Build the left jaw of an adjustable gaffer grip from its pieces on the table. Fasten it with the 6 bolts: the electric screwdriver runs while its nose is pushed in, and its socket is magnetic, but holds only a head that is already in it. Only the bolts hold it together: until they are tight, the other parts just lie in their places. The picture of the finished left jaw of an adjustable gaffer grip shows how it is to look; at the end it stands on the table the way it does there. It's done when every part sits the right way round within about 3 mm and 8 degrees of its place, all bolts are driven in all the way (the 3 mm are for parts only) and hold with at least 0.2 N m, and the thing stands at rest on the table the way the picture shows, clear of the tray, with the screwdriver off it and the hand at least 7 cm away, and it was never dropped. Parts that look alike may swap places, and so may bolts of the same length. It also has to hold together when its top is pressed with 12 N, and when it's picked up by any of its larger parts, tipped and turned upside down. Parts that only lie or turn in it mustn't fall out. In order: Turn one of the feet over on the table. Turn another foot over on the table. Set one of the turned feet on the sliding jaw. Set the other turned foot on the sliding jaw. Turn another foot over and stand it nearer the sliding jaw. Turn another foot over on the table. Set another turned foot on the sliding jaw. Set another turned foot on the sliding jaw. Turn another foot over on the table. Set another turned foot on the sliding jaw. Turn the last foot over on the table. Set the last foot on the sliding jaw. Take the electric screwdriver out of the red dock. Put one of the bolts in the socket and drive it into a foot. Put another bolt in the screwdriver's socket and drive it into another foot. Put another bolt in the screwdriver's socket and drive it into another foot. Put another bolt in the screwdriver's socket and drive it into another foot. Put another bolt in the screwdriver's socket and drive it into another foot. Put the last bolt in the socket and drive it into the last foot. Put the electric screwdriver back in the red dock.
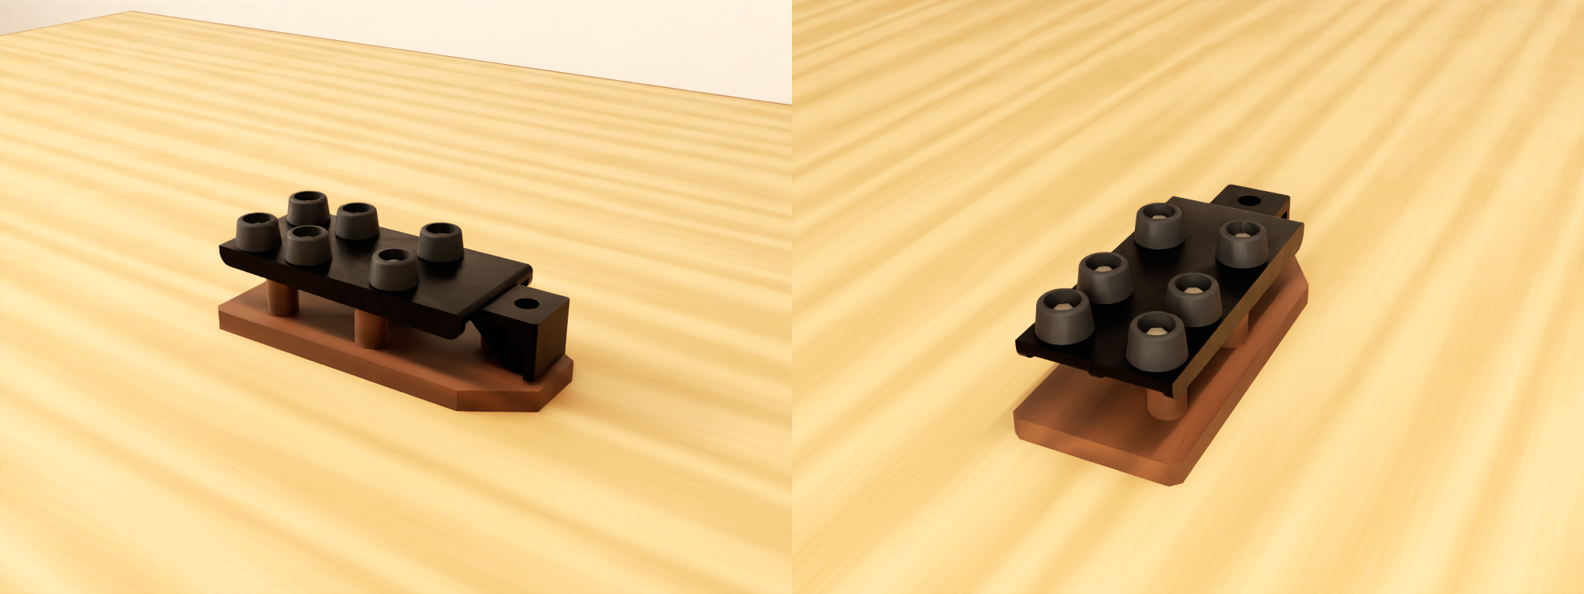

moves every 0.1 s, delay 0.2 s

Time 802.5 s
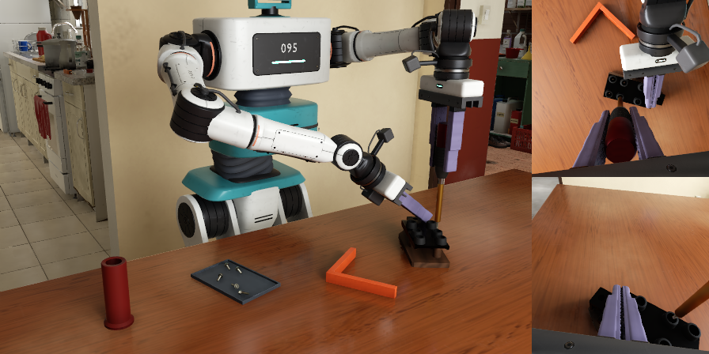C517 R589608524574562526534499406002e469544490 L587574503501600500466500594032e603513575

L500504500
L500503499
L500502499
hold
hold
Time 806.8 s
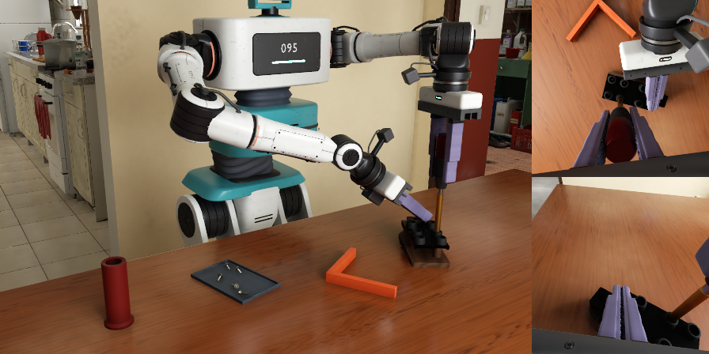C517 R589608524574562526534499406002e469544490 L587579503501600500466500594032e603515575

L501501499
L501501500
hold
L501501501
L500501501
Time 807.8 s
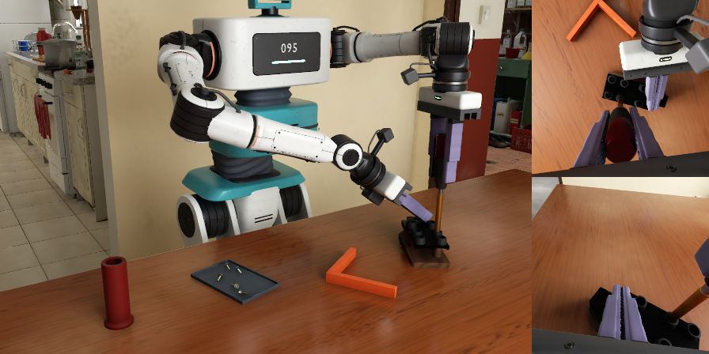C517 R589608524574562526534499406002e469544490 L587579503502600500466501594032e604516576

hold
hold
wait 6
L500503500
L500504500
L500506500
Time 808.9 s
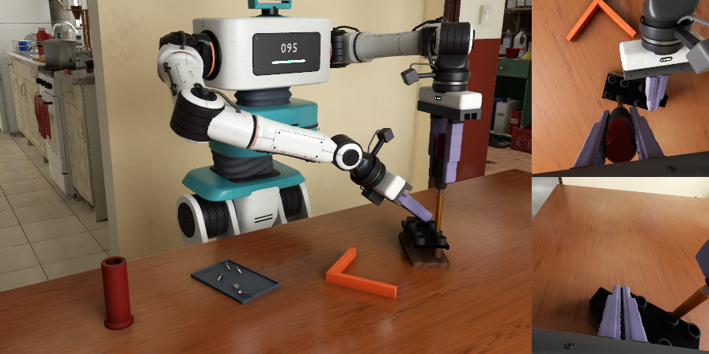C517 R589608524574562526534499406002e469544490 L587579503502600500466501594032e603516575

hold
L500506499
hold
L500506499
L500507500
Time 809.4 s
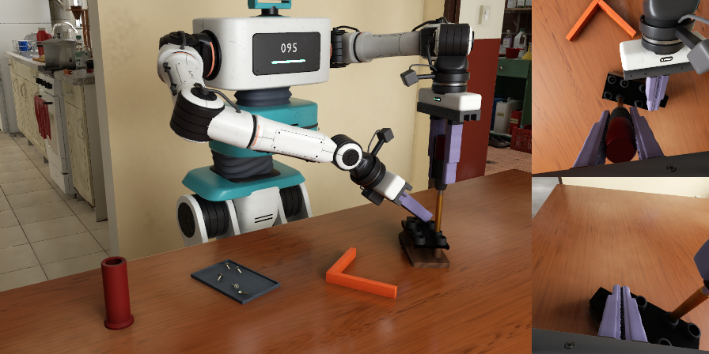C517 R589608524574562526534499406002e469544490 L587580503502600500466501594032e603516575

hold
L500507500
hold
hold
L500507499
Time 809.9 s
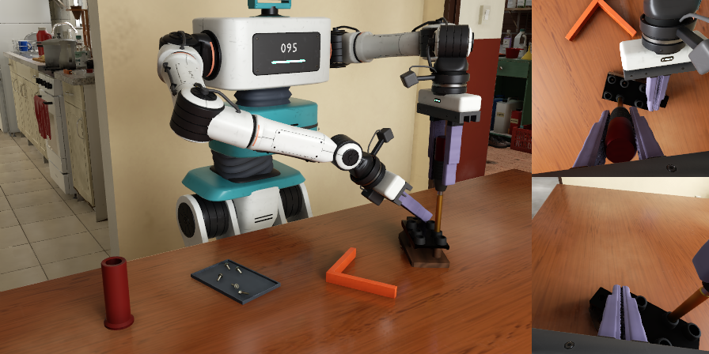C517 R589608524574562526534499406002e469544490 L587580503502600500466501594032e604516575

hold
L500507500
hold
L501507500
hold
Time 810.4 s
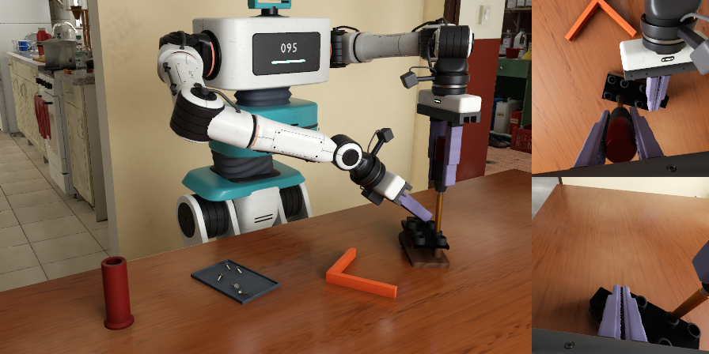C517 R589608524574562526534499406002e469544490 L587580503502600500466501594032e604516576

L500507499
L500507499
L500508500
hold
hold
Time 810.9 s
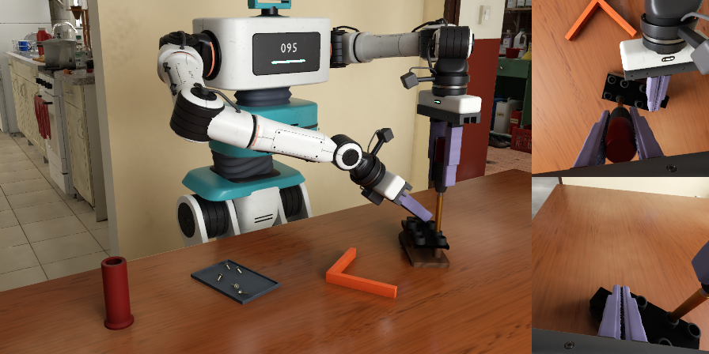C517 R589608524574562526534499406002e469544490 L587581503502600500466501594032e604516575

hold
hold
hold
L500507499
L500508499
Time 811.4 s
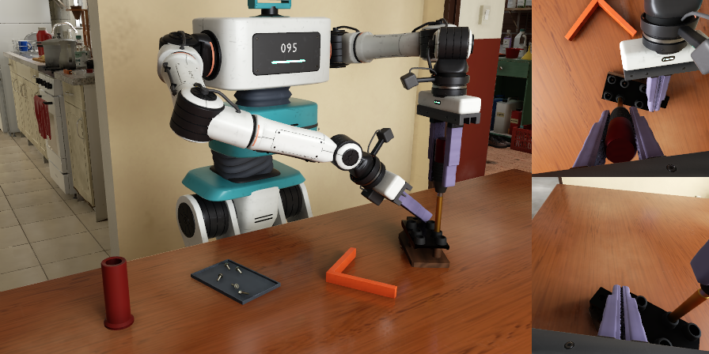C517 R589608524574562526534499406002e469544490 L587581503502600500466501594032e604517576

hold
hold
hold
L500508500
hold
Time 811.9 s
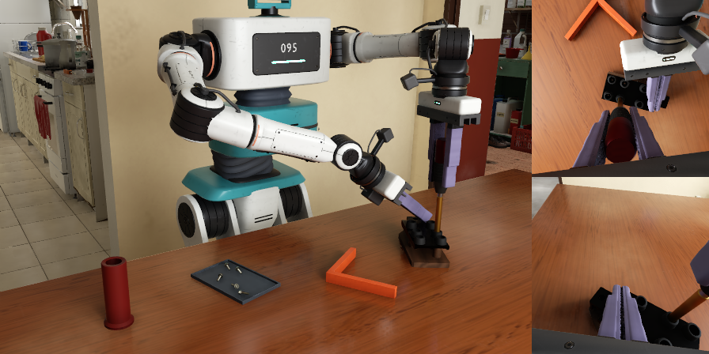C517 R589608524574562526534499406002e469544490 L587581503502600500466501594032e603517575

hold
R498512500
L500508499
hold
hold
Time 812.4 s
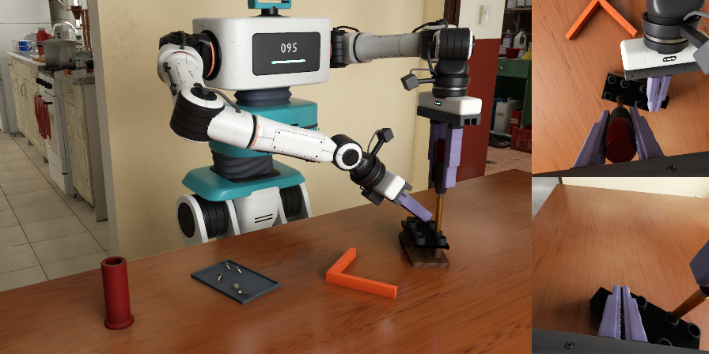C517 R589608524574562526534499406002e469544490 L587581503502600500465501594032e604517575

hold
L500508500
hold
hold
Le502512501
hold
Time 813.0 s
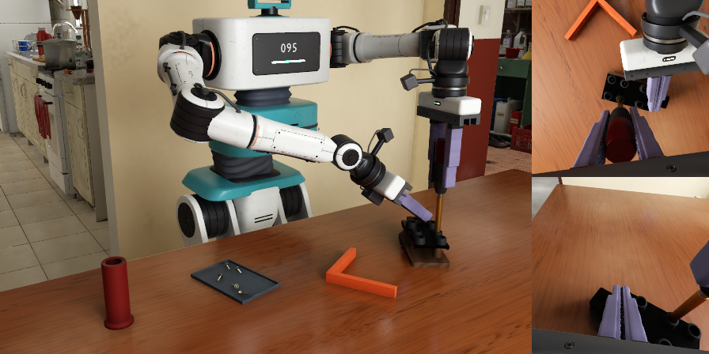C517 R589608524574562526534499406002e469544490 L587581503502600500466501594032e604517575

hold
hold
hold
hold
hold
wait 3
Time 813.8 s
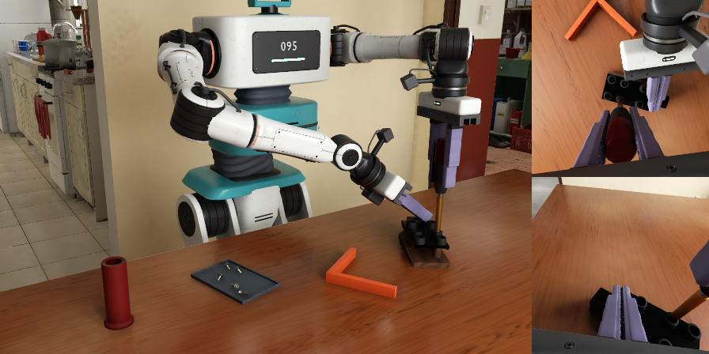C517 R589608524574561526534499406002e469544490 L587581503502600500466501594032e604519575

hold
hold
hold
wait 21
L500503500
L500496500
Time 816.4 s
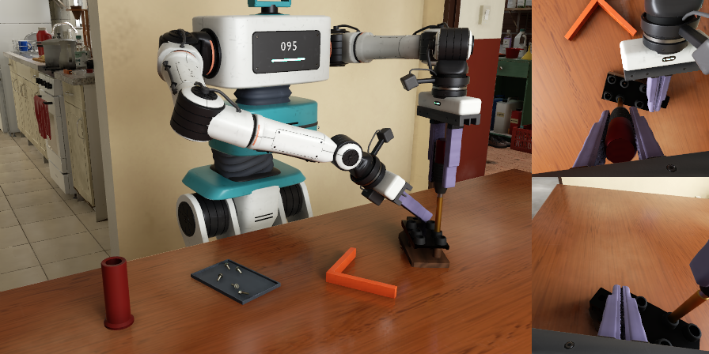C517 R589608524574561526534499406002e469544490 L587581503502600500466501594032e604519575

L500488500
L500480501
R496512500 L497475506
L495481513
R496507500 L494487516
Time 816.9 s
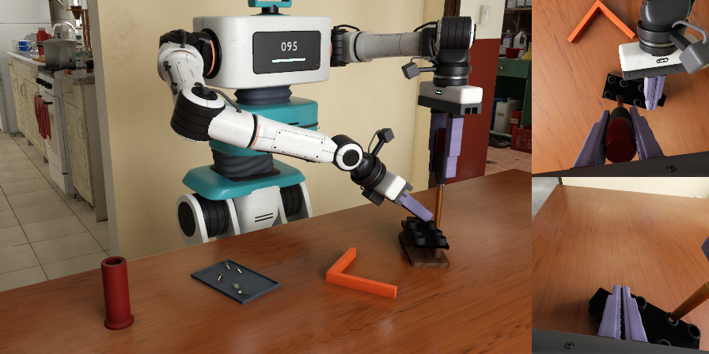C517 R589608524574561526534499406002e469544490 L586574504501600500466500594032e604515576

R495499499 L495491514
R491492497 L497495509
R485486495
R474487490
R463490485500500501510
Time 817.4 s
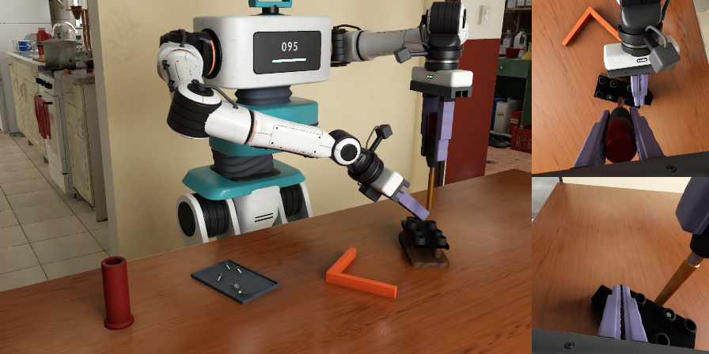C517 R585605523573563526534500406002e465541488 L584570510501600500466500594032e608513580

R455494482499504503500
R453497481498508506500
R453501479498512509500
R453504478498516512500e467490501
R454506476498518513500
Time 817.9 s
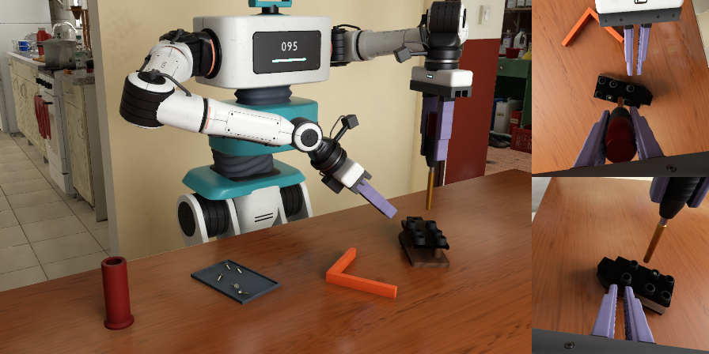C517 R561602513570570516523499403012e443536486 L584570510501600500466500594032e608513580

R455506475499519514500
R455506474500520514500
R454506474501520514500e482489503
R454506474502519514500 Le500498501
R454507475503519515500
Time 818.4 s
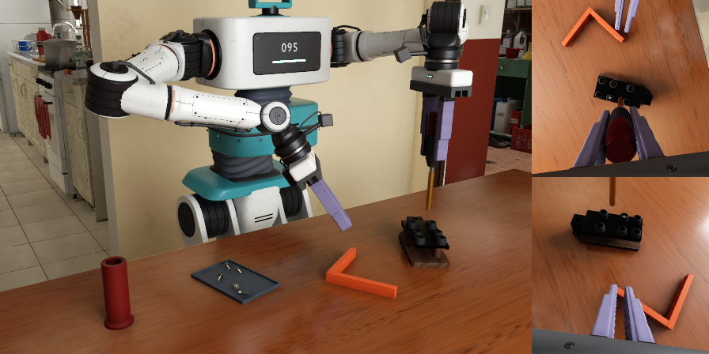C517 R536605499552585493487500401012e429531488 L584570510501600500466500594032e608514580

R454507476504519514500
R455507475505519513500
R454506475506519513500
R454505475506519513500
R454505475507519512500
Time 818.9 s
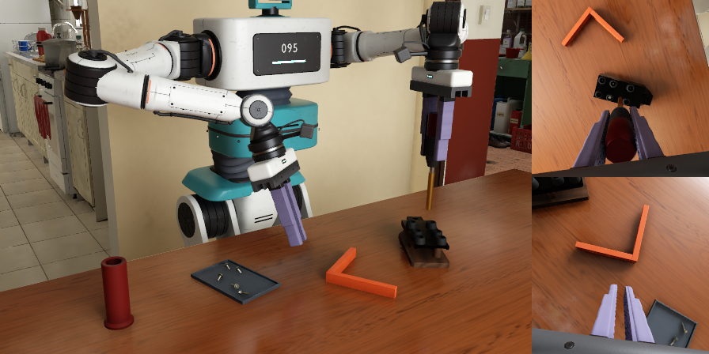C517 R510608486525596487453501412012e420527491 L584570510501600500466500594032e608513580

R454505475508519511500
R457507477508518510500e492496504
R463510480508515509500
R475513486505510506500
R488516493502505503500
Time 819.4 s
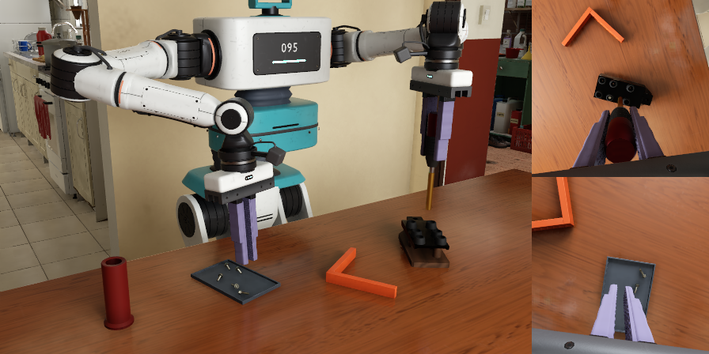C517 R487612473504600498426501433012e414526494 L584570510501600500466500594032e608513580

R496512497
hold
hold
R501500501500500500500
R500500500
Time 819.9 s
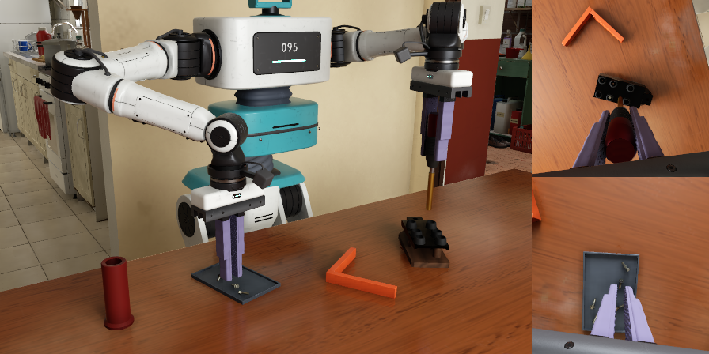C517 R483616471501600500423500436012e414527494 L584570510501600500466500594032e608513580

hold
hold
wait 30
R500502500
R500506501
R500508501
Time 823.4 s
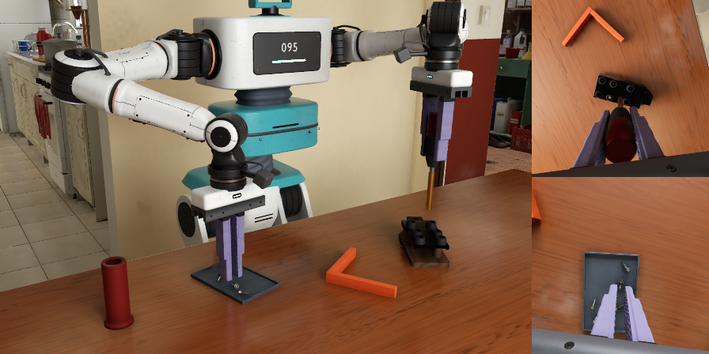C517 R483617471501600500423501436012e414528494 L584570510501600500466500594032e608513580

R500507500
R500507500
R500507500
R500504500
R500501500
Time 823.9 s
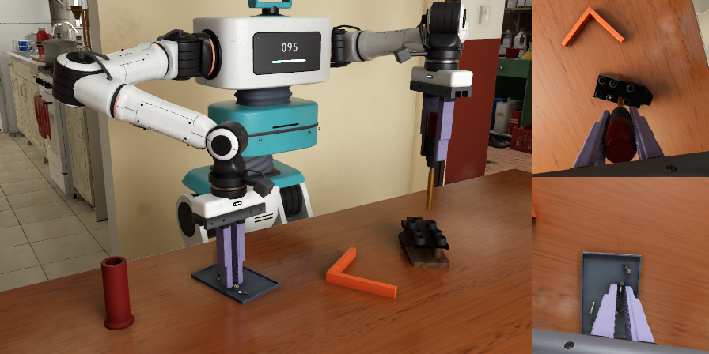C517 R483621471501600500423501436012e415529494 L584570510501600500466500594032e608513580

R500501500500500500488
hold
hold
hold
hold
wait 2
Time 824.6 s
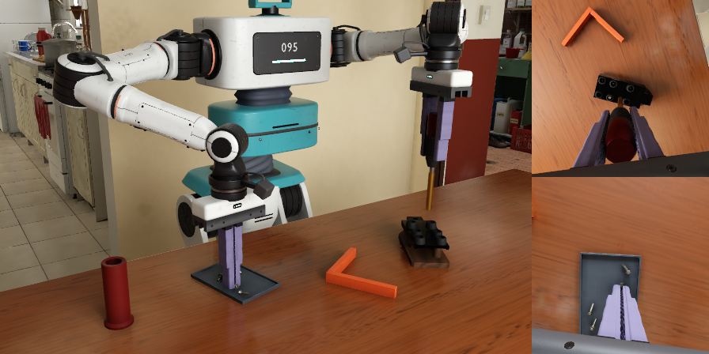C517 R483621471501600500423500436002e415529493 L584570510501600500466500594032e608513580

hold
hold
hold
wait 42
R500495501
R501487501
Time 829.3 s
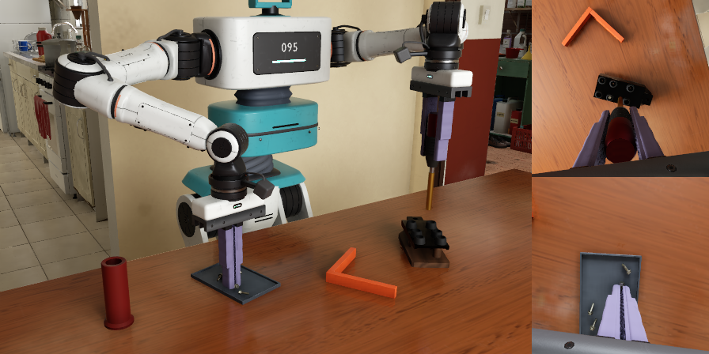C517 R483621471501600500423500436003e415529493 L584570510501600500466500594032e608513580

R508478503498496498500
R516474507496491496500
R526478512493485493500
R537487516491480490500
R542492518491478487500e502499499
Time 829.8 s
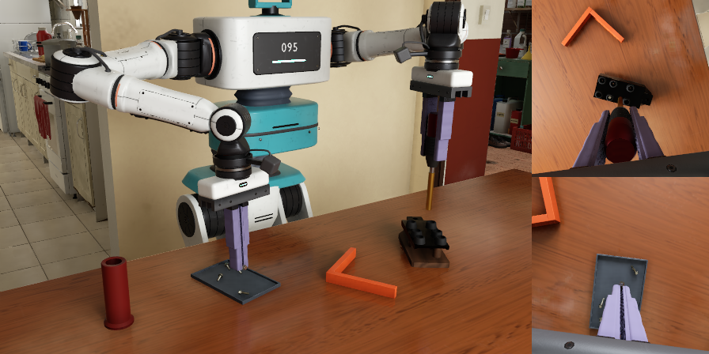C517 R490611474507600494432500427003e414526494 L584570510501600500466500594032e608513580

R542493519492478486500
R543493520493477485500 L499499501498500504500
R544493520494477484500 L498498501496500509500
R545492519495477483500 L497498502495500515500
R545492519497477483500e507503497 L496500503493500521500
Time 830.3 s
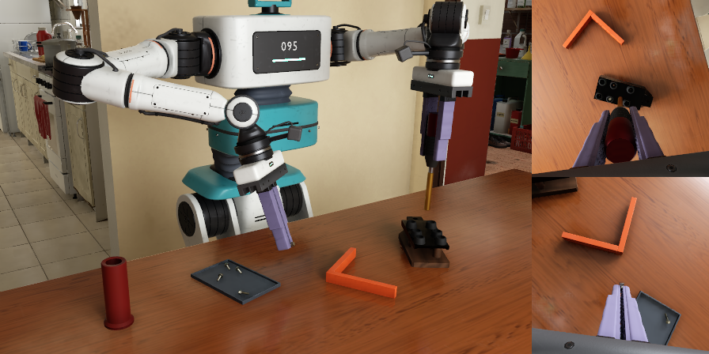C517 R514606485537592488469500405003e416528493 L584569510494600497466501594032e610514583

R545492519499478484500 L495502503491500524500
R545491520500478484500 L495503503491500524500
R545492521501478483500 L495503502493500519500
R545493519502478483500 L496503501495500513500
R542495517502482487500 L498502501497500507500
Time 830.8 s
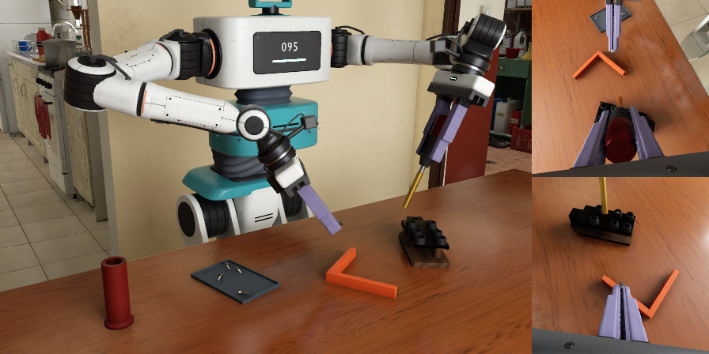C517 R539602496564576508512500401003e423531491 L581571512456588484466500594032e619526596

R537498515502488491500
R532501513502493494500e526511495
R528504512501496496500
R523504509500498498500
R517504507 L500498500
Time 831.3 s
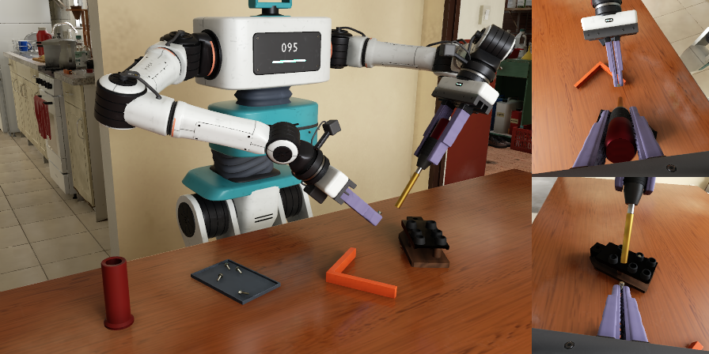C517 R559601504572564525533500406003e437538487 L581572512450585481466501594032e620529598

R509503504
R503501501
hold
hold
hold
R500500500
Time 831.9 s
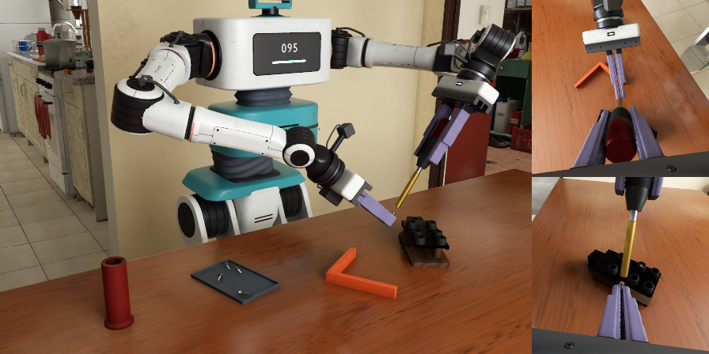C517 R564602505572564526533500406003e442540487 L581571512450585481466501594032e620529598

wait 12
L499500500
L498504500
L497507500
L497505500
hold
hold
hold
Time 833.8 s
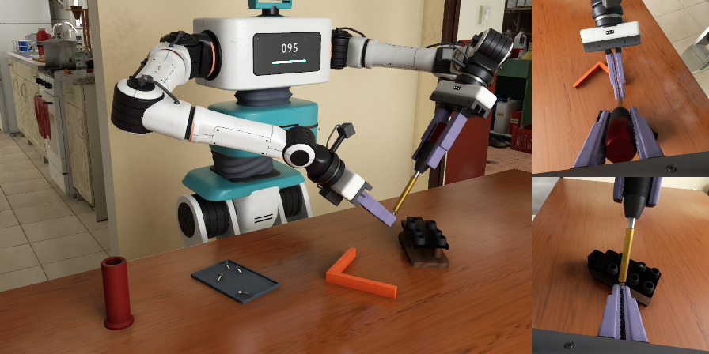C517 R564602505572564526533500406003e442540487 L580573512450585481466501594032e620530598

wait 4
L500500500
L500501500
L499501500
L499500501
L499499500
R500499500 L499499499500501501500
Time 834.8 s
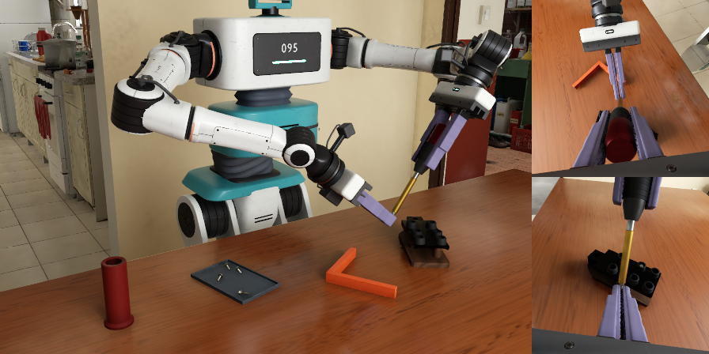C517 R564602505572564526534500406003e442540487 L579574512451585481466501594032e620530598

L499499498
L500500498
L501501499
L501501500
L501501501500499500500
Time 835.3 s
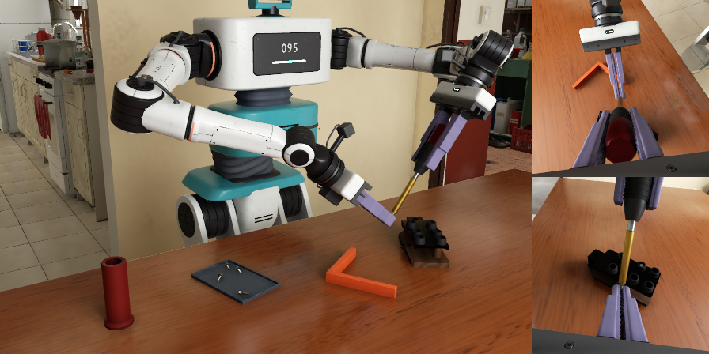C517 R564602505572564526533500406003e442539487 L579574511450585482467500594032e619530597

L500501502
L498501502
L498500501
L498500500
L498500499
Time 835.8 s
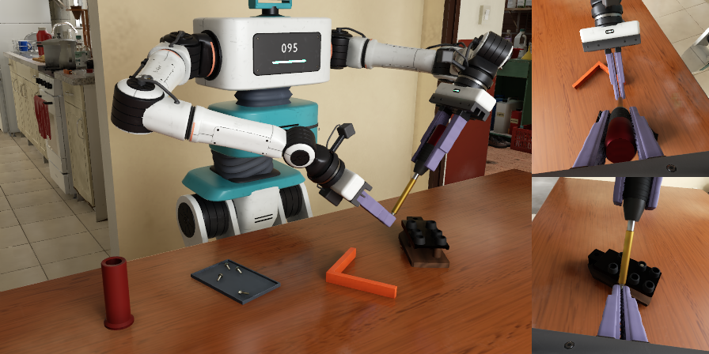C517 R564603506572564526534500406003e442539487 L579574512450585481466501594032e620531598

L498500498
L499501498
L500502498
L500502500
R501498501500499499500 L500502501
